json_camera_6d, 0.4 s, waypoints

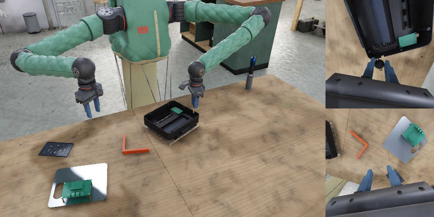R -298 15 1118, 3 82 57, -52 50 -69, 40. L 173 -22 1402, 2 82 57, -25 -55 80, 27. Camera 913, -2 -82 -57
{"right": {"position": [-0.298, 0.015, 1.118], "rotation": [0.852, 0.279, -0.443, -0.523, 0.499, -0.691], "gripper": 0.040}, "left": {"position": [0.173, -0.022, 1.402], "rotation": [-0.968, 0.159, -0.191, -0.248, -0.550, 0.798], "gripper": 0.027}}

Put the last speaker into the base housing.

{"right": {"position": [-0.298, 0.016, 1.118], "rotation": [0.852, 0.279, -0.443, -0.523, 0.499, -0.691], "gripper": 0.040}, "left": {"position": [0.153, 0.013, 1.400], "rotation": [-0.972, 0.155, -0.178, -0.234, -0.546, 0.804], "gripper": 0.017}}
